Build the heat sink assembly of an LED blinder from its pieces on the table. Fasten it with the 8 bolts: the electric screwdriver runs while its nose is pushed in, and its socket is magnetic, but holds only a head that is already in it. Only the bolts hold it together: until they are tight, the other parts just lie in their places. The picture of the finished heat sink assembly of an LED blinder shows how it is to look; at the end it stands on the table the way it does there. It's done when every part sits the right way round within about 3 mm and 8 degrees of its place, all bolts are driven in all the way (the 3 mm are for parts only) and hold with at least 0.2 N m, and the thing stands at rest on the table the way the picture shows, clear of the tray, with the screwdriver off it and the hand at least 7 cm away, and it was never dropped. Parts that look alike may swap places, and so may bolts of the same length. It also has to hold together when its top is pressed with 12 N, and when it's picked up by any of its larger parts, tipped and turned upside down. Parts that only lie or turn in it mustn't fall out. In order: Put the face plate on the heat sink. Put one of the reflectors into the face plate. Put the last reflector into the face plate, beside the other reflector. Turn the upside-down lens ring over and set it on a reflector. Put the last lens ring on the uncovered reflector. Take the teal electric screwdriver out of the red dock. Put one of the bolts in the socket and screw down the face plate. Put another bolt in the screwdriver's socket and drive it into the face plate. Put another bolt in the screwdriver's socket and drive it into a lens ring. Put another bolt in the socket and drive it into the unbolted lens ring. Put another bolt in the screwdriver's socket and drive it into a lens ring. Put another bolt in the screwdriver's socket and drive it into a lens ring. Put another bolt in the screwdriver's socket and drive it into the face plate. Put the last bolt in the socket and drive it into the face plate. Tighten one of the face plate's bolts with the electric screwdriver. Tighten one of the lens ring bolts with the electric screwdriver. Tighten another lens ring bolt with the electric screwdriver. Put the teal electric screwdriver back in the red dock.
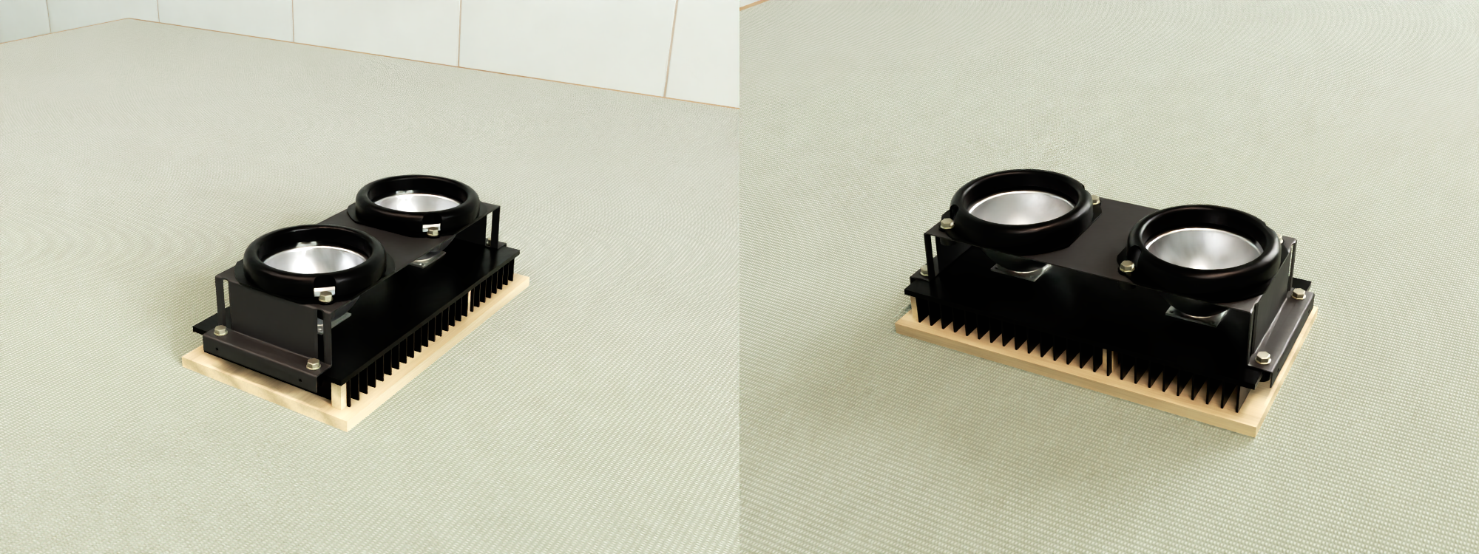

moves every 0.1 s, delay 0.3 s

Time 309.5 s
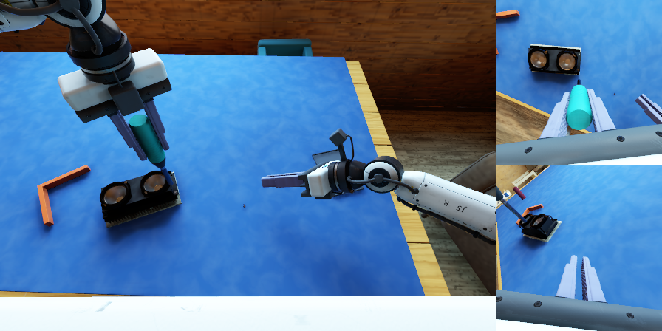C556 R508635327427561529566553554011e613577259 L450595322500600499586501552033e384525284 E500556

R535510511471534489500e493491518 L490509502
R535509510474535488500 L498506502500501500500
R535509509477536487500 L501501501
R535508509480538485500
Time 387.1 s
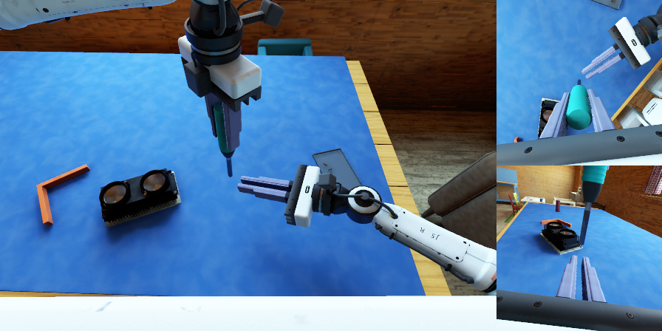C556 R491629320410527535536500593010e605592248 L488591323499600499564500423033e415525302 E500556

R540512507490501481500 L471501509500536500500
R548514508489501477500 L465501511500542500500
R551514508488502475500e511462518 L463501512500545500500e475502489
R552514508487503474500 L463502512500546501500
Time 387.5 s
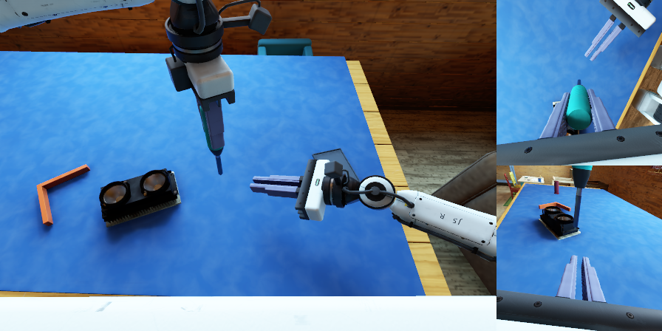C556 R503633322419549532537502593010e615575258 L479592325499600499529500404033e408527299 E500556

R552514508487503474500 L463502512500547501500
R552515508488503473500 L464501512499547500500
R551514508489503473500 L464500512500546500500
R551512506489504474500 L463501512500546500500
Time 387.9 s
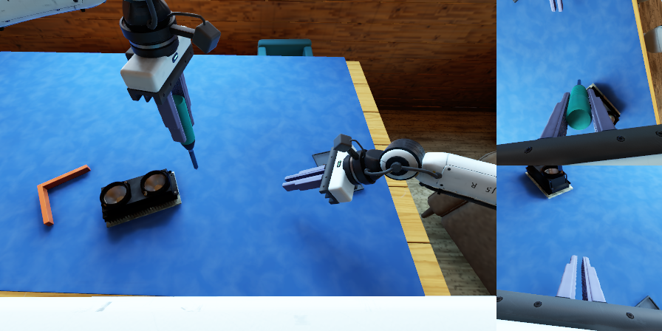C556 R523639325441577524541504591010e618564263 L463594330499600500469500405033e399528296 E500556

R548510505489504475500 L466502510500543501500
R543509504490503477500 L471503508500537501500
R533506502493502483500 L480506505500526500500
R522504501495501489500 L490508500500512500500
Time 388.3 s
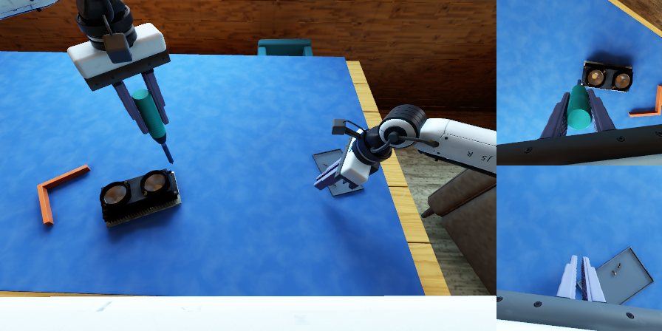C556 R547645329476597511548501588010e615559271 L446594336500600499415500447033e390531290 E500556

R511502500497500494500 L497507498e497499497
R503501500499500497500e497497505
R500500500 L500498500500500500500
hold
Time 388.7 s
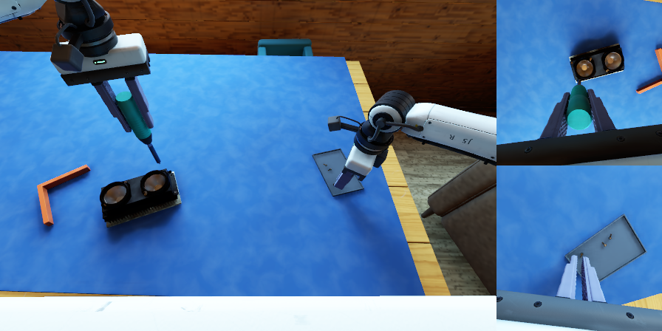C556 R560647330499600502550499587010e611558277 L438598337500600499403500476033e386532287 E500556

hold
hold
hold
hold
hold
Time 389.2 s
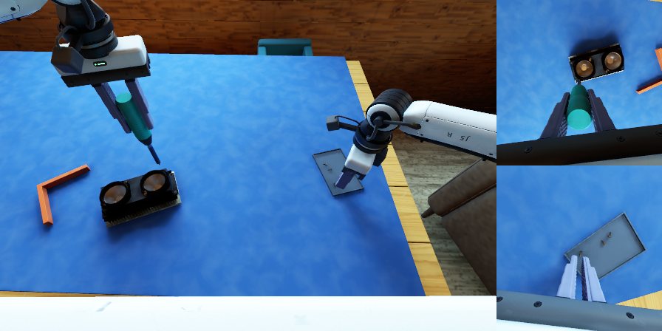C556 R560647330500600501550499587010e610557278 L438598337500600499403500476033e386531287 E500556

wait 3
L500500500
L501503500
L502508500
L502513501
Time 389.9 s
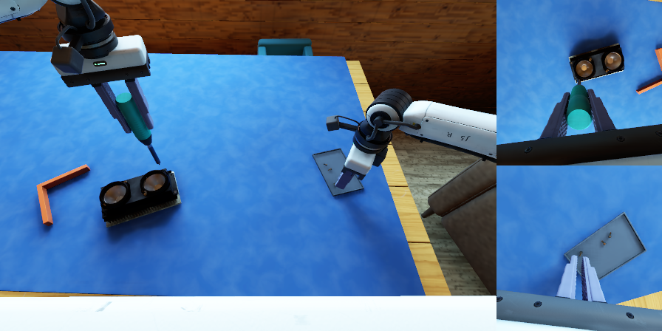C556 R560647330500600501550499587010e610557278 L438598337500600499403500476033e386531287 E500556

L502516501
L501513501
L501507501
L501503500
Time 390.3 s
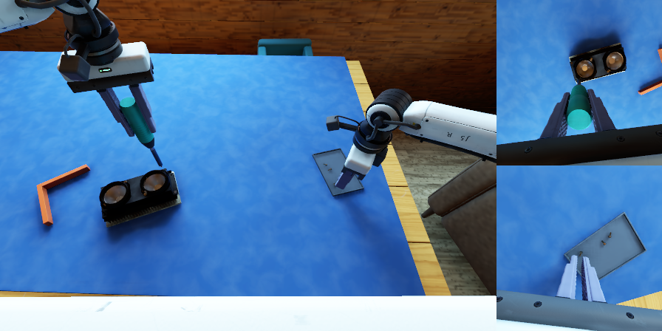C556 R560647330500600501550499587010e610557278 L438601338500600500403500476033e386533287 E500556

L500503499
hold
hold
hold
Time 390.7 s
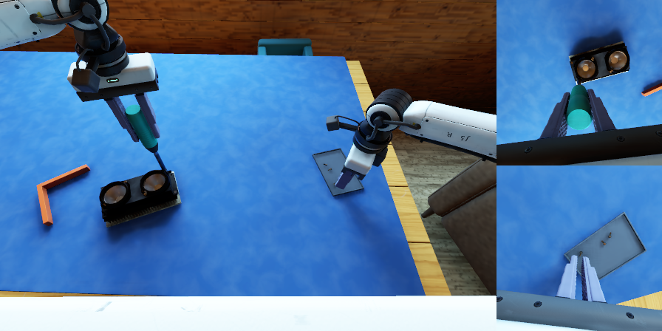C556 R560647330500600501550499587010e610557278 L439606338500600500403500476033e387534288 E500556

hold
hold
hold
L500500499
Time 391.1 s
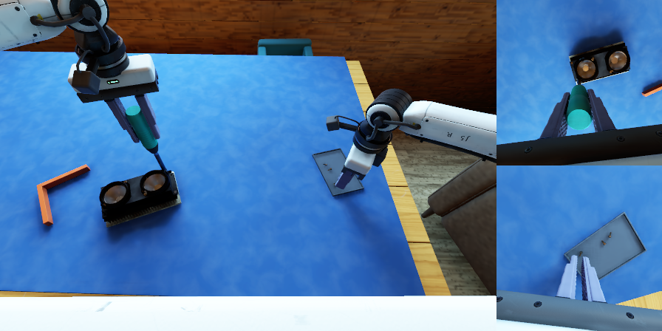C556 R560647330500600501550499587010e610557278 L439606338500600500403500476033e386535288 E500556

L500499499
L499499499
L499499498
L499499498
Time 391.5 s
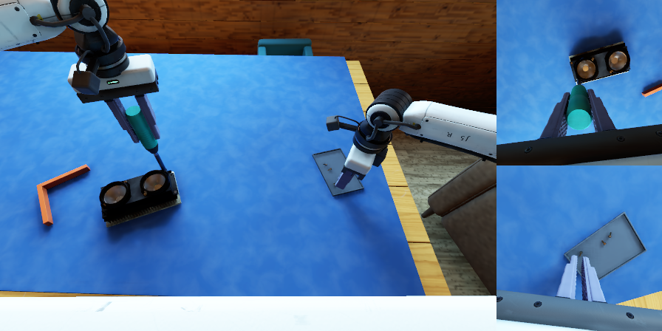C556 R560647330500600501550499587010e610557278 L439606338500600500403500476033e386535287 E500556

L499499499
L500499499
L501499499
L501499500
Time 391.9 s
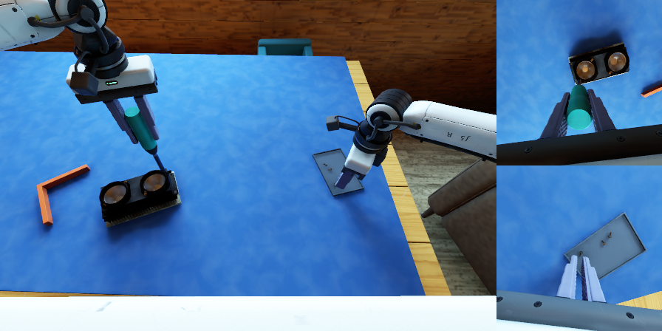C556 R560647330500600501550499587010e610557278 L438606337500600500403500476033e386535287 E500556

L501500501
L501500501
L500500501
L499499501
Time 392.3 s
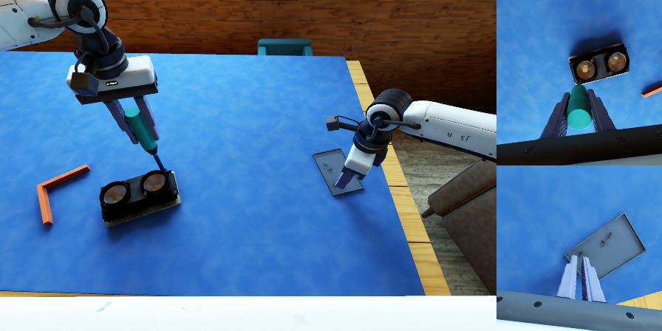C556 R560647330500600501550499587010e610557278 L438606337500600499403500476033e386535287 E500556

L499500501
L499500500
hold
hold
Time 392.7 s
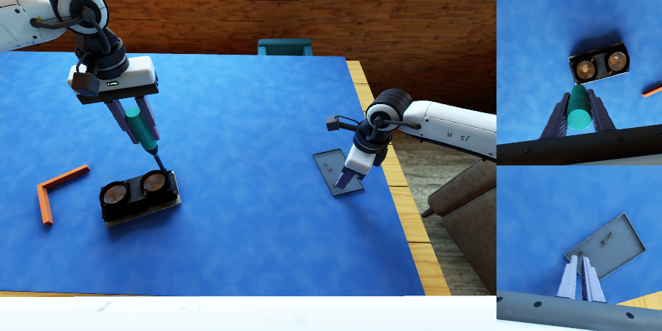C556 R560647330500600501550499587010e610557278 L438607337500600499403500476033e386535287 E500556

L499500500
hold
L500500501
L500500501
L499500500
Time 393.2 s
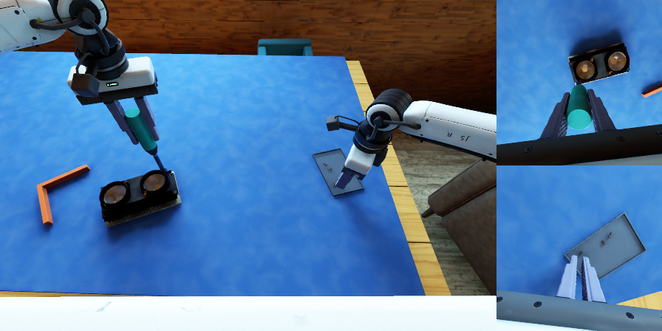C556 R560647330500600501550499587010e610557278 L438607337500600500403500476033e386535287 E500556

L499500499
L499500498
L500500498
L501501499
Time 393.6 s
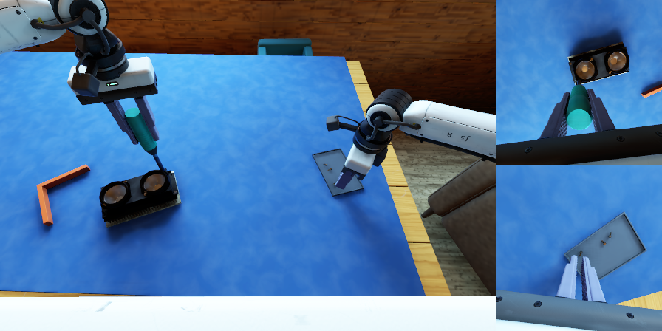C556 R560647330500600501550499587010e610557278 L438607337500600499403500476033e386535287 E500556

L502501499
L502501500
L501501500
L499500500
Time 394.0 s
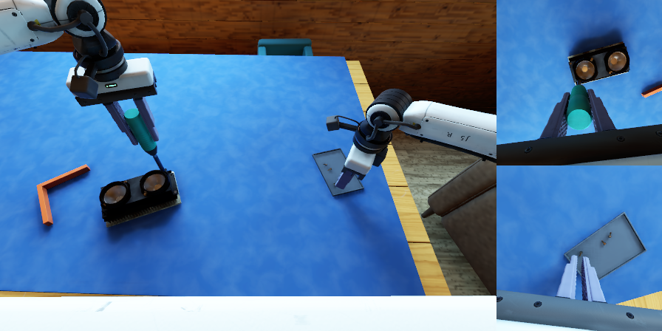C556 R560647330500600501550499587010e610557278 L438607337500600500403500476033e385535287 E500556

hold
hold
L500500500500500500500
hold
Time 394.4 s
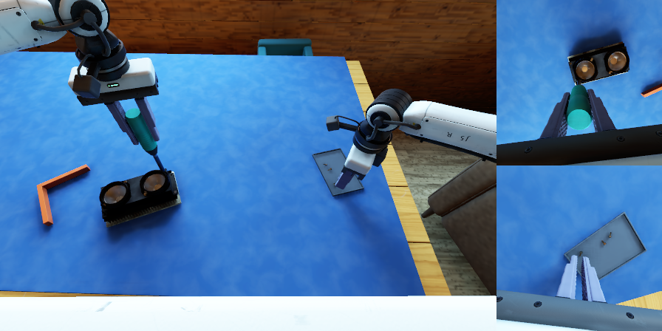C556 R560647330500600501550499587010e610557278 L438607337499600500403499476033e386535287 E500556

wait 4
R500501500 L500501500
R499505502 L500503499
R498509503 L500504499
R499511502500499500500 L500505499
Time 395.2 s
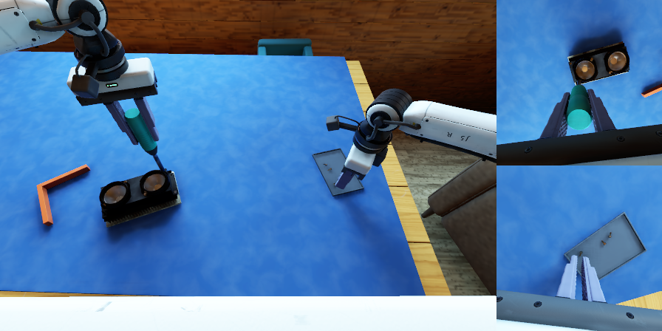C556 R560647330500600501550499587010e610557278 L438607337500600500403500476033e386535287 E500556

R500510501 L499506499
R500508501 L499507498
R499504501 L499507498
L499507499
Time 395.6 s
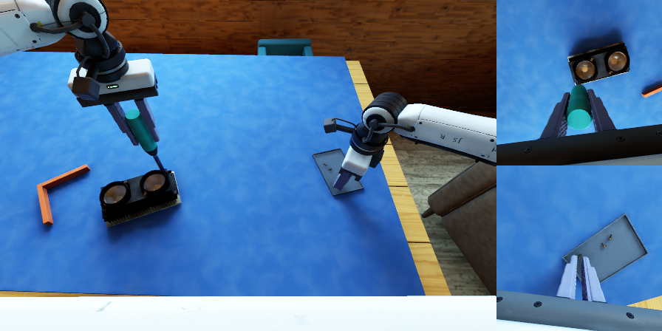C556 R560651330500600501550499587010e608559279 L438608337500600500403500476033e386536287 E500556

R500501501
L499508499
hold
R500500500
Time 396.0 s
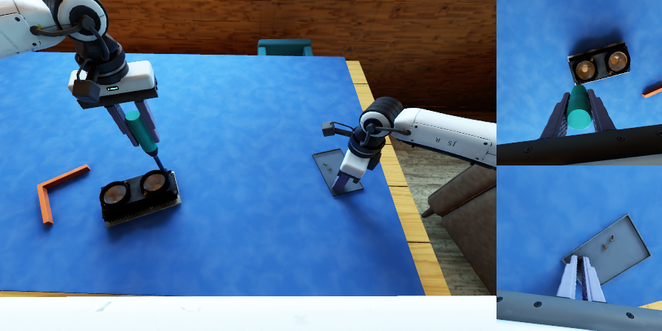C556 R559652331500600502549499587010e608559280 L438608337500600501403500476033e385536287 E500556

L499508498
hold
hold
hold
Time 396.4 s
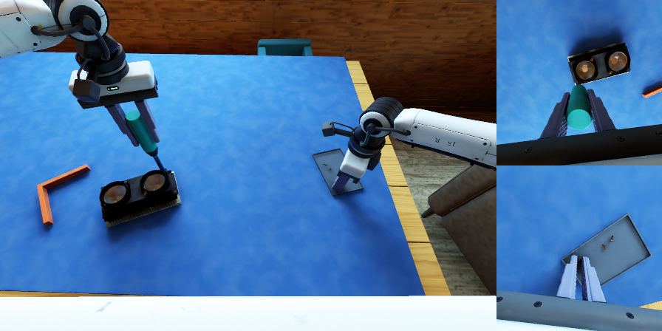C556 R559652331500600502549499587010e608559279 L438608337500600501403500476033e385536287 E500556

hold
hold
hold
hold
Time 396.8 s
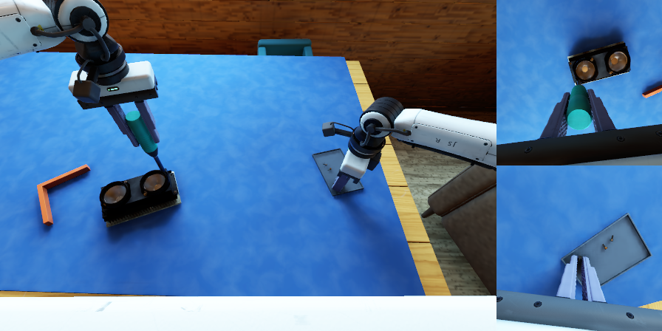C556 R559652331500600502549499587010e608559279 L438609337500600501403500476033e385536287 E500556

R500500501500500500497
hold
R500500500500500500506
R500500500500500500506
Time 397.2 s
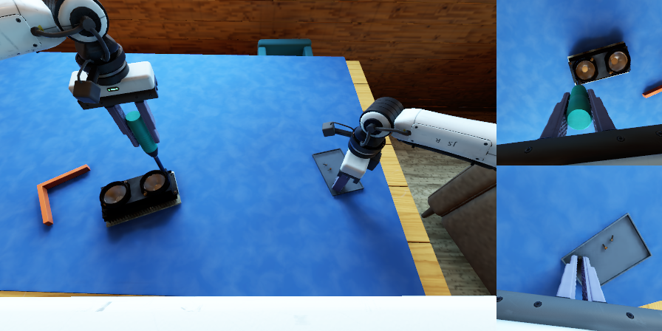C556 R559652331500600502549499587010e608559279 L438609337500600501403500476033e385536287 E500556

hold
hold
hold
hold
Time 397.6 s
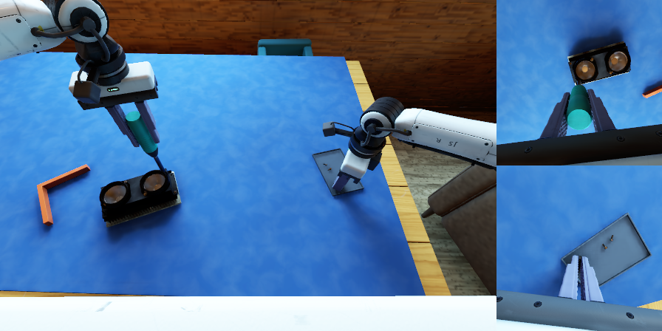C556 R559652331500600502549498587007e608559279 L438609337500600501403500476033e385536287 E500556

hold
hold
hold
hold
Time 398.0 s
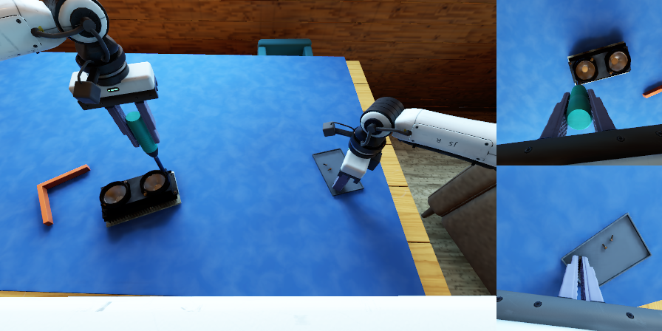C556 R559652331500600502549498587007e608559279 L438609337500600501403500476033e385536287 E500556

hold
hold
hold
hold
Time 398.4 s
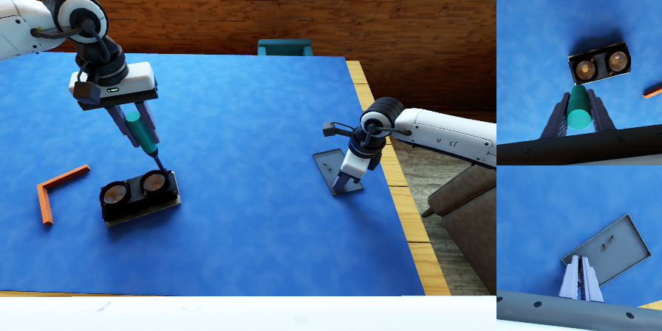C556 R559652331500600502549498587007e608559279 L438609337500600501403501475033e385536287 E500556

R499500501
R499500503
R500500504
R500501504
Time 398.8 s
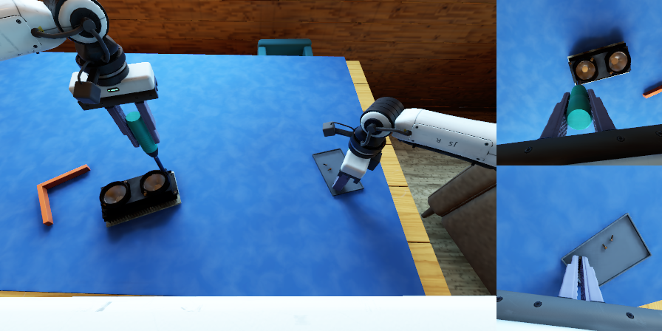C556 R559652331500600502549499587007e608559279 L438609337500600501403500475033e385536287 E500556

R500501503
hold
R500501500500500500514
R500501500500500500504
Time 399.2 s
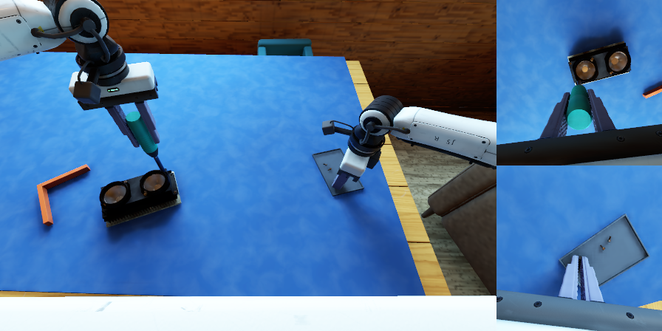C556 R559652332500600502549499587007e607559280 L438609337500600501403500476033e385536287 E500556

R501501500
R502501499
R503500498500500500496
hold
hold
